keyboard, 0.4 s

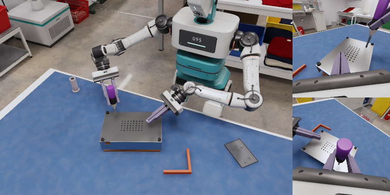R -207 893 892, 24 71 -67, -94 0 -34, 36. L -30 971 826, -80 41 -44, -53 -14 84, 2. Base. Camera 1111, -3 70 72, 100 5 0

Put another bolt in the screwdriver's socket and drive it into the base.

R> x36 L> a50 f20 w15 k8 e10 j1 x2
